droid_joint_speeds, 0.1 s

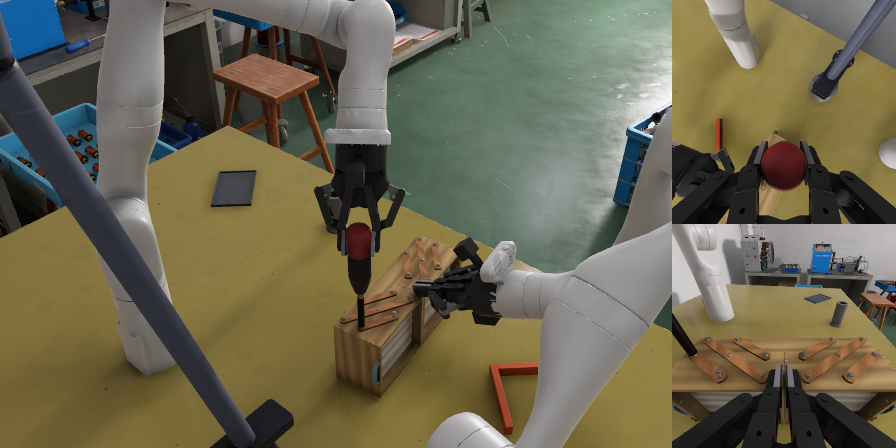R joints -10 50 -16 121 -76 58 -13, 388 -31 144, -13 92 -36, 99 14 0, 4. L joints 27 15 -11 97 -26 78 -66, 259 6 307, -40 -30 -87, -59 81 0, 35. Camera -348 -544 945, 57 56 -60, 68 -73 -4

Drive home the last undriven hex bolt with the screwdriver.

[0.00, 0.00, 0.00, 0.00, 0.00, 0.00, 0.00, 0.92, 0.00, -0.01, 0.00, -0.03, 0.00, 0.04, -0.02, 0.76]
